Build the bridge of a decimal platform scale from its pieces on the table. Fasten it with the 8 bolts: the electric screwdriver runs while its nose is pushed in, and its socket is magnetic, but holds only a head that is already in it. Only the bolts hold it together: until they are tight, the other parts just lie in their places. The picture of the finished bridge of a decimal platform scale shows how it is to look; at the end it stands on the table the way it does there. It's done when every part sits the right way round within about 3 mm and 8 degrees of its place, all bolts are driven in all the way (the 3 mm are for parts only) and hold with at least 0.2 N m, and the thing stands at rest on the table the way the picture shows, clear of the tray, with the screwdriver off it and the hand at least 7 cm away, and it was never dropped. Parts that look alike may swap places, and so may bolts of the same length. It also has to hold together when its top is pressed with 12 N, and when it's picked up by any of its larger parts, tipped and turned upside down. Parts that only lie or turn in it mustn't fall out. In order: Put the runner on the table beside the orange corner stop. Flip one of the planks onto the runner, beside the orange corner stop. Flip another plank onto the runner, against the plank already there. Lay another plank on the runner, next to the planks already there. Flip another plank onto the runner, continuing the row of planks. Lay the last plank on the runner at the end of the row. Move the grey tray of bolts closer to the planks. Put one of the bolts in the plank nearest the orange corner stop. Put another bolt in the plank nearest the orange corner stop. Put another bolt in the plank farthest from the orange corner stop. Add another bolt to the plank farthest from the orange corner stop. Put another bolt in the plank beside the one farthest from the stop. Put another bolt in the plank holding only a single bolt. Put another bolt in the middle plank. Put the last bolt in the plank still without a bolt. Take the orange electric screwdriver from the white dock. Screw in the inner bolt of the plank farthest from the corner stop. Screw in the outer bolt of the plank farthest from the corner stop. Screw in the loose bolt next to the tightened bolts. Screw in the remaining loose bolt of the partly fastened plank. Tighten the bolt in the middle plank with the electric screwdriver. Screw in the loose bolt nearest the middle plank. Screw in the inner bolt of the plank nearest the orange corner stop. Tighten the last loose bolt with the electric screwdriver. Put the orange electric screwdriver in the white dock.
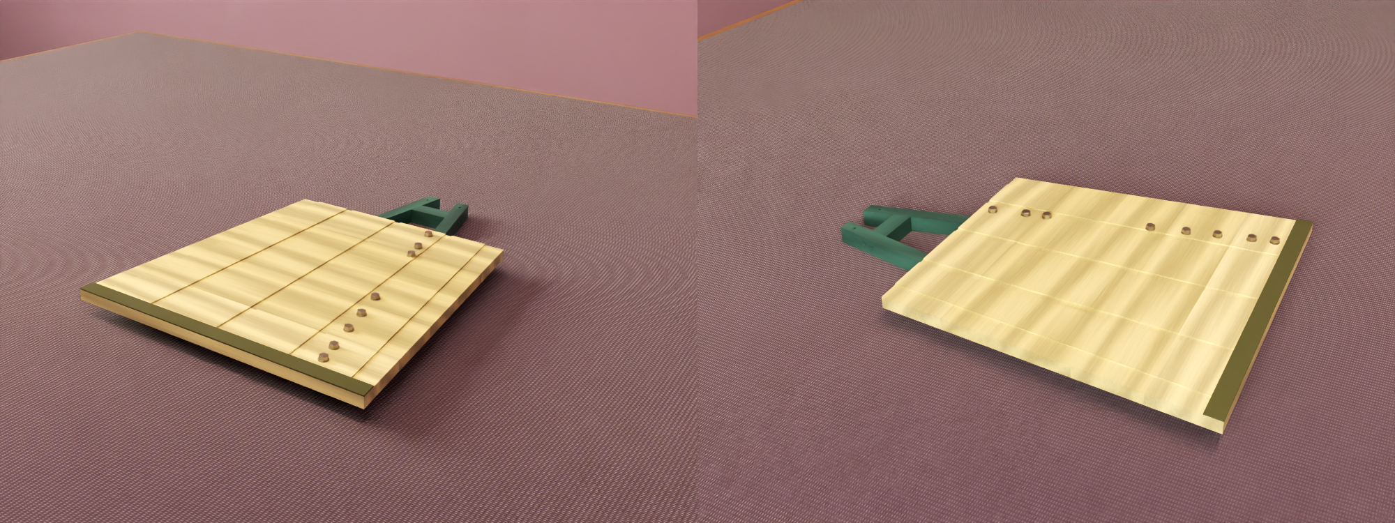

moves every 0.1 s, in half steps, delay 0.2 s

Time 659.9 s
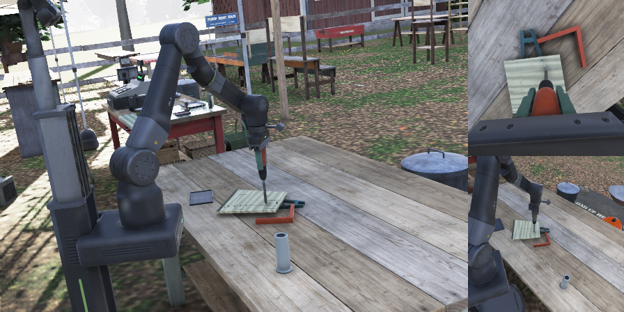C516 R511646707500600501465501406036e455521675

R499512497
R497510496
hold
R496510498
hold
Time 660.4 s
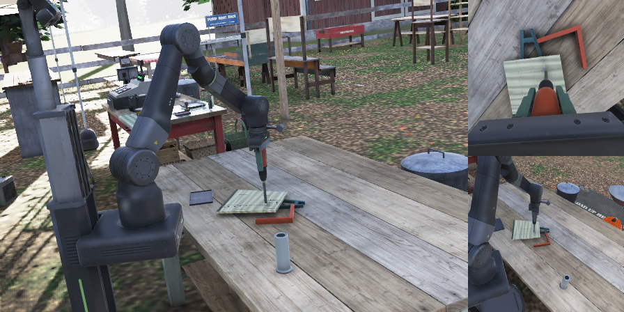C516 R511647707500600501466501406036e455521676

hold
hold
R497510496
hold
hold
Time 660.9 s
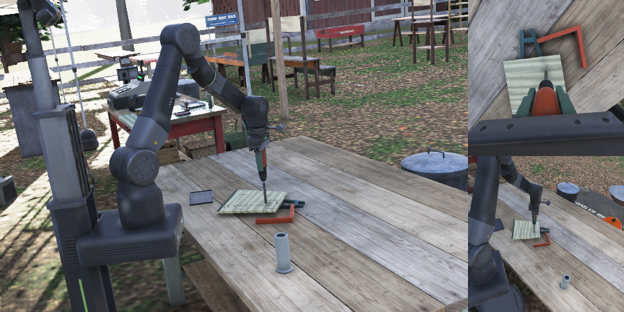C516 R511648707500600501466501406036e455521676

hold
hold
hold
hold
hold
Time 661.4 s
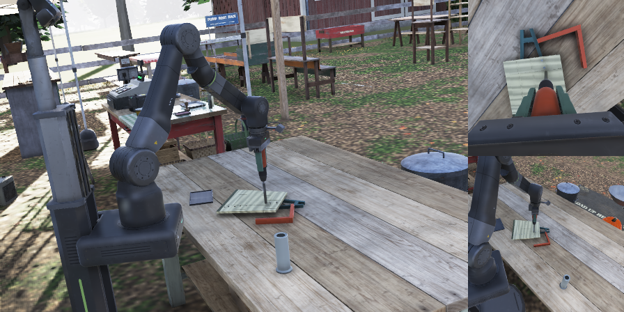C516 R511648707500600501466501406036e455521676

hold
hold
hold
R499508497
hold
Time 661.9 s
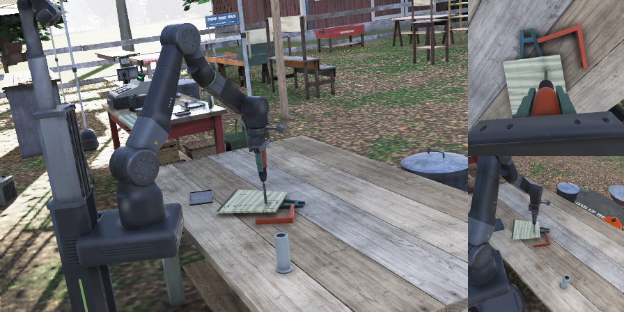C516 R511648707500600501466501406036e455522676

hold
hold
R496508498
hold
R497508496
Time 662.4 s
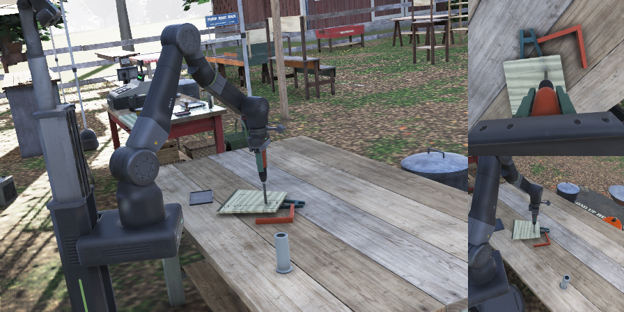C516 R511648707500600501466501406036e456522676

hold
hold
hold
hold
hold
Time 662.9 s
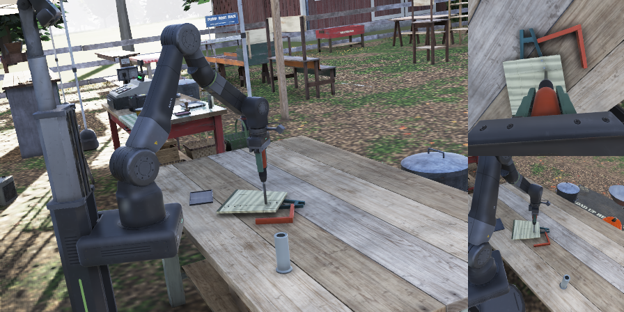C516 R511648707500600501466501406036e456522676

R498508499
hold
hold
R497508496
hold
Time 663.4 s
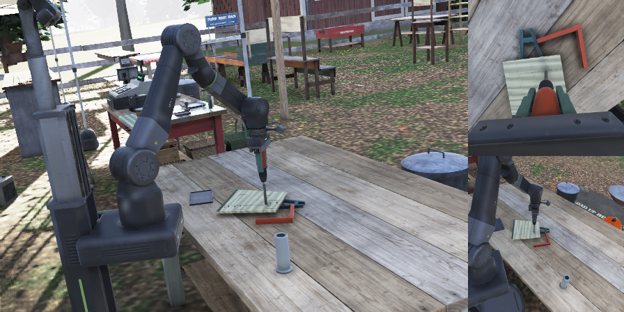C516 R511649707500600501466501406036e456522677

hold
hold
hold
hold
hold
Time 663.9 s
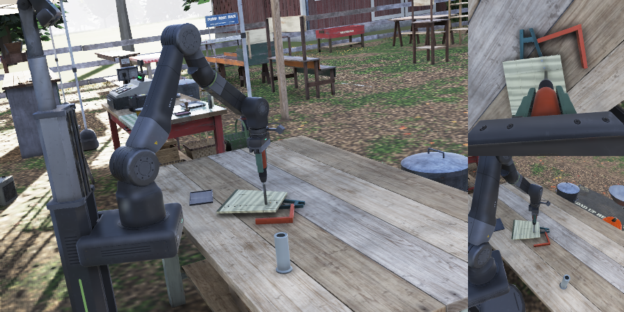C516 R511649707500600501466501406036e456522677

hold
R497508496
hold
hold
hold
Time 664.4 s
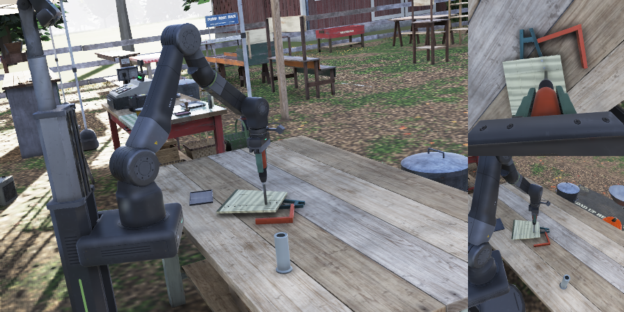C516 R511649707500600501466501406036e456522677

R498510499
hold
hold
hold
hold
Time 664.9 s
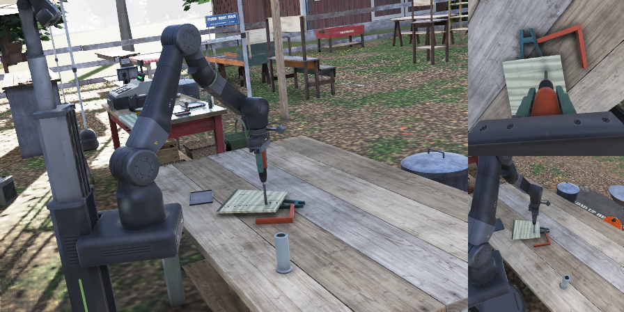C516 R511649707500600501466501406036e456522677

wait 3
R497508496
R499502497
R499494497
R502492505495500502500
R503496512488500503500
R506496519482500505500
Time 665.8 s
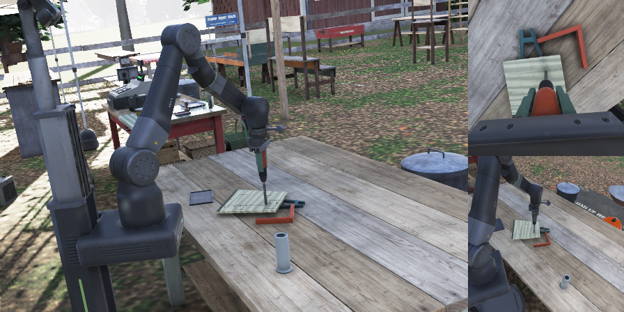C516 R511648707500600501466501406036e456522676

R506498521482500505500
R506500521482500505500
R506500521482500505500
R506502521481500506500
R505504522481500506500
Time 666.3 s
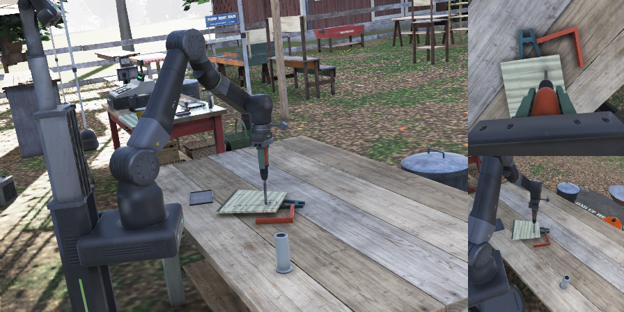C516 R512648712495599485466484407036e458527684

R505506522479500506500
R506506525479500507500
R506504523481500506500
R504498520485500504500
R503486512
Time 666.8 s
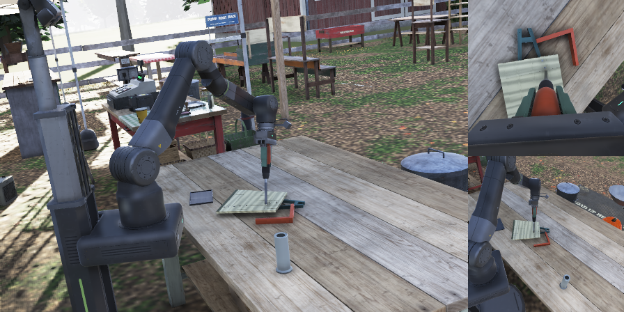C516 R515650719488593466468464413036e463538695

R503476508500500500500
R502470496512500497500
R500472478523500494500
R498476463531500491500
R497480461534500490500
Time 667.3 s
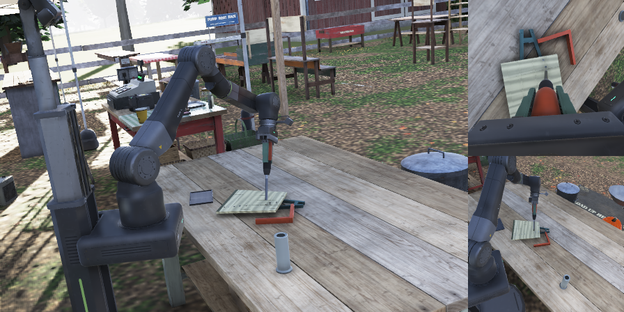C516 R516647722487592463468461414036e463540697

R497486461532500489500
R497490461532500489500
R497492465527500491500
R496492476519500494500
R497494488
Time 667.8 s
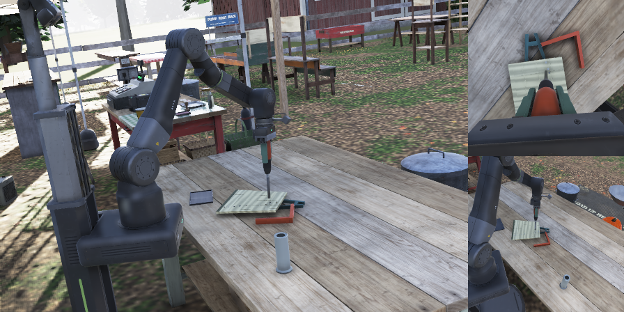C516 R516643712497600492466491407036e457525680

R498496495503500499500
hold
hold
hold
hold
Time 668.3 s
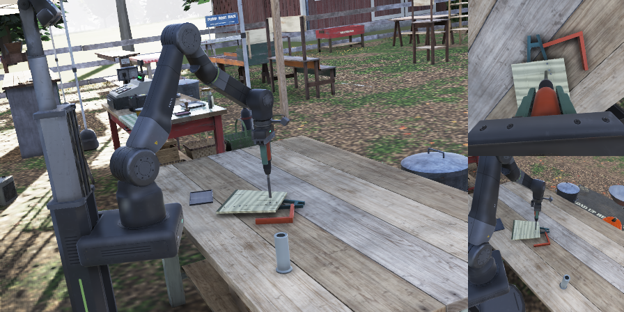C516 R515642709500600501465501406036e456521675

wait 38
R495500491
R493506483
R493510483
R495510488
R496508494
R498504495
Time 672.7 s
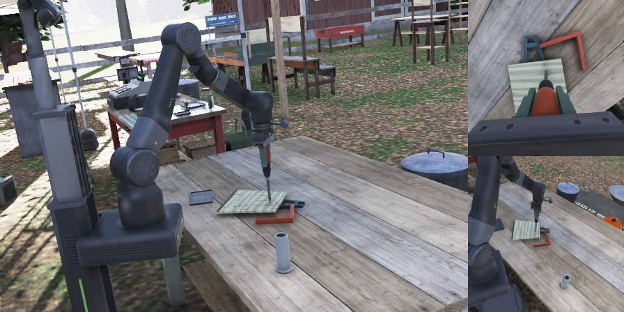C516 R515644706500600501465501406036e456521675

hold
R498500499
R498500499
R496502498
hold
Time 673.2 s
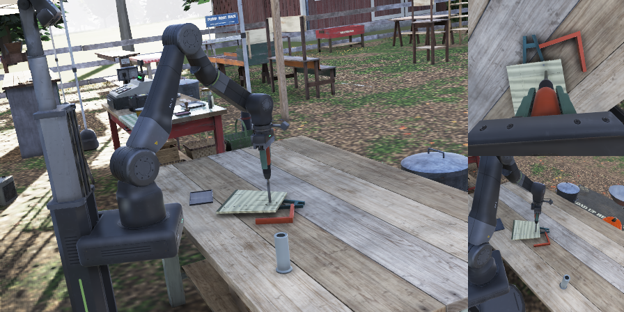C516 R515646706500600501465501406036e457522675

R498502499
hold
hold
hold
hold
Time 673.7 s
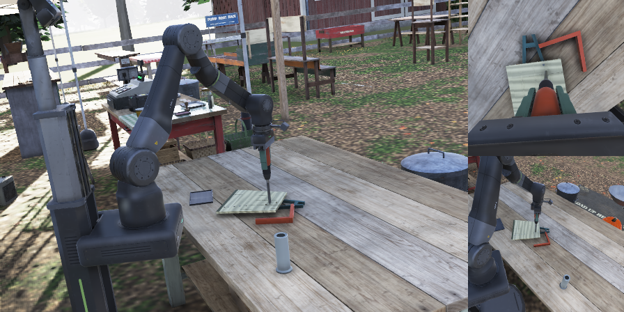C516 R514646706500600500465500406036e457522676

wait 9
R499502497
hold
R497506496
R499510497
R498512499
R498510499
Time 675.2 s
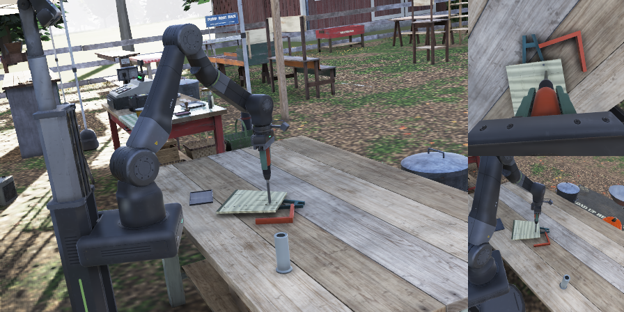C516 R514647706500600501465501406036e457522676

hold
R497510496
hold
hold
hold
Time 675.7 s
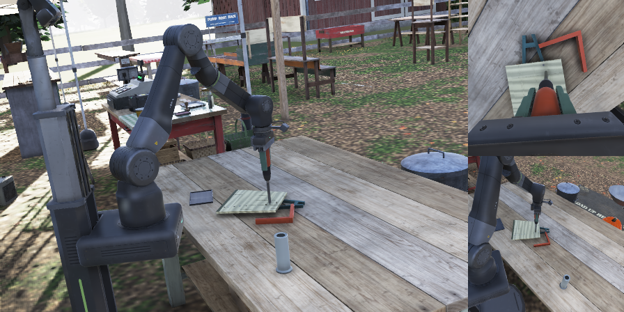C516 R514647706500600501465501406036e457522676

hold
hold
R499508497
hold
R499508497
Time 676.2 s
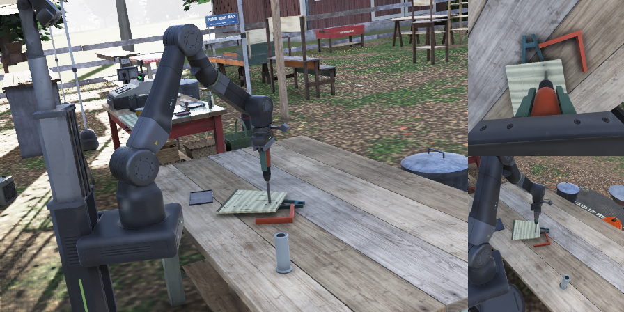C516 R514648706500600501465501406036e457522676

hold
R498508499
hold
R499508497
hold
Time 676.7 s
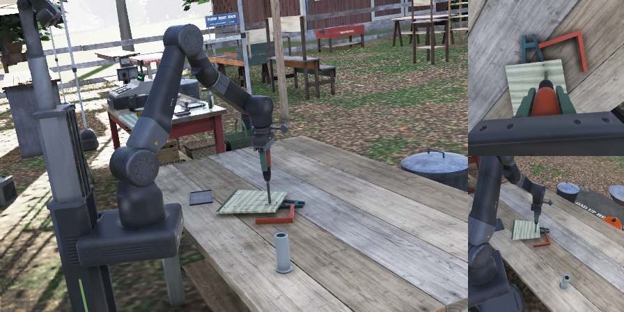C516 R514648706500600501465501406036e458523676

R499508497
hold
hold
hold
hold
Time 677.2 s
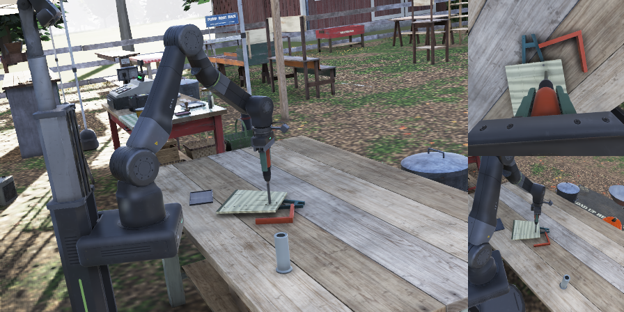C516 R514648706500600501465501406036e458523676

R499508497
hold
hold
hold
hold
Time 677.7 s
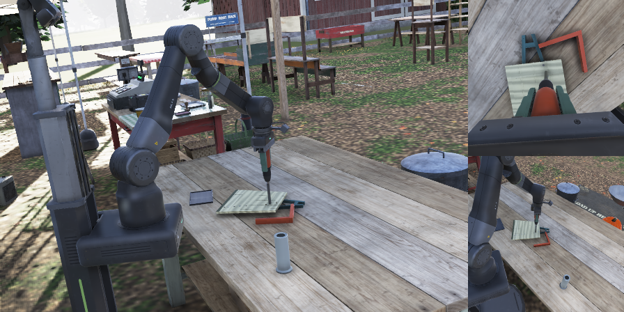C516 R514648706500600501465501406036e458523676

hold
hold
R499508497
hold
hold
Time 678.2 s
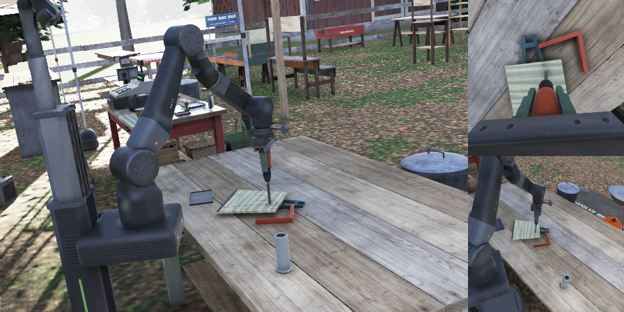C516 R514648706500600501465501406036e458523676

hold
R498508499
hold
hold
hold
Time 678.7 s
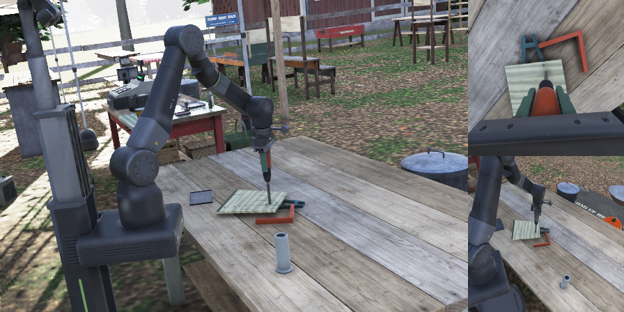C516 R514649706500600501465501406036e458523676

hold
hold
hold
hold
R499508497
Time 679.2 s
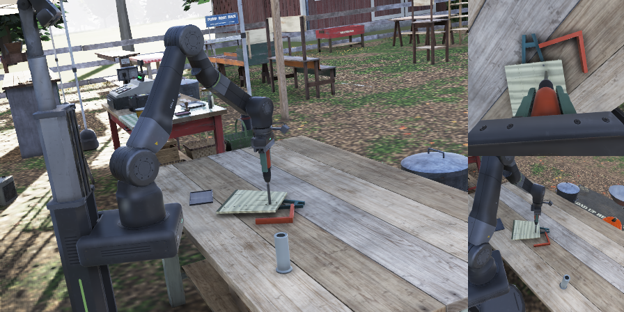C516 R514649706500600500466500406036e458523677

hold
hold
hold
hold
hold
hold
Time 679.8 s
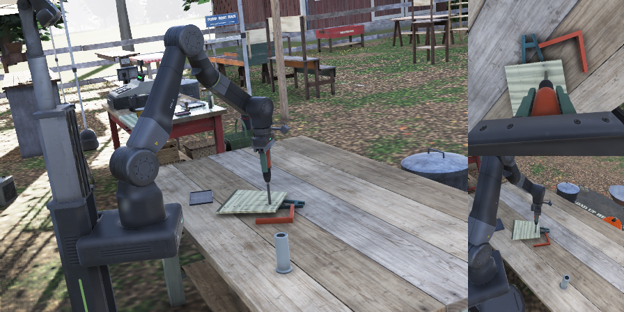C516 R514649706500600501465501406036e458523677

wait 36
R496500498
R498492499
R500492504495500502500
R504496515487500505500
R506496521482500505500
R506498521482500505500
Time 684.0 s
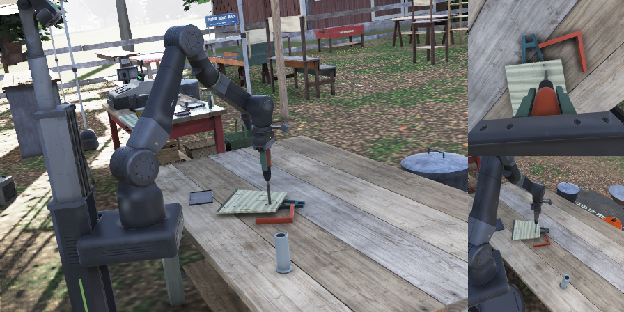C516 R515648707499600497465497406036e458523677

R506498521481500506500
R506498521481500506500
R506502521481500506500
R506504521481500506500
R505506522479500506500
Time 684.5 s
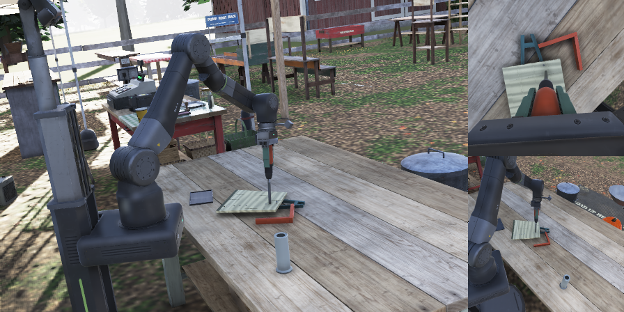C516 R517648714493598479466478408036e461530686

R506506523479500507500
R505502522481500506500
R505496518485500504500
R505486513493498501500
R505476509500498500500
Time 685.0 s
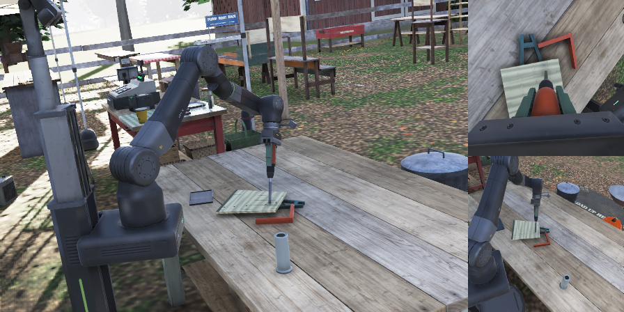C516 R519650720487591462468459414036e466542697

R504472493512500497500
R502474474524500492500
R502478463532500489500
R504482460534500490500
R504486460534500490500
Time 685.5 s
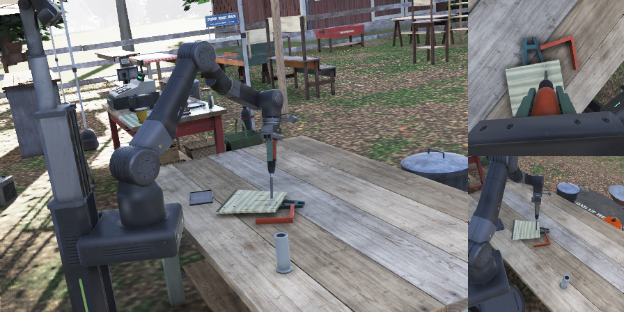C516 R520645718491595471467469411036e464538693

R502488459532500489500
R501490467524500492500
R500492478516500494500
R499496488510500498500
hold
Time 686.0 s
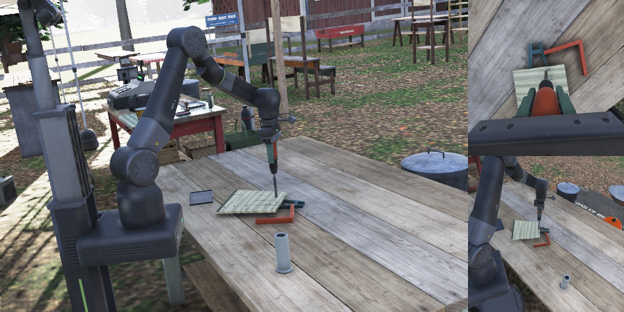C516 R521642709500600498466498406036e460524677

R499496497
hold
hold
hold
hold
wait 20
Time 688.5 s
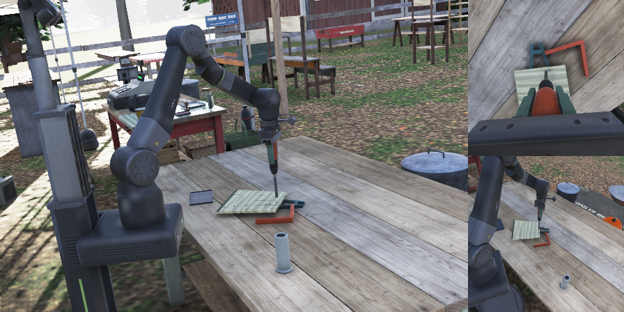C516 R522642708500600501466501406036e459523675

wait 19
R496500494
R495506487
R493510483
R493510488
R496506494
R497504496
R497502496
